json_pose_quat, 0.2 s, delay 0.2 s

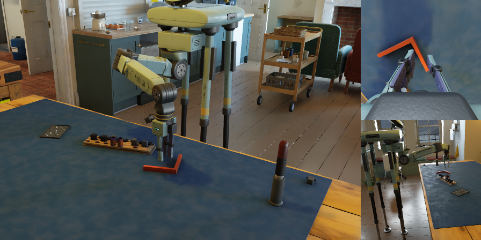R 738 297 84, -1 -1 -100, 100 -4 -1, 30. Base. Camera 1732 978 707, -79 -49 -37, -53 85 2
{"arm": {"position": [0.738, 0.297, 0.084], "rotation": [0.000, 0.720, 0.694, -0.004], "gripper": 0.030}, "base": [0.000, 0.000, 0.000]}

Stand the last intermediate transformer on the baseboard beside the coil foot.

{"arm": {"rotation": [0.000, 0.719, 0.695, -0.004]}, "base": [0.017, 0.074, -0.001]}
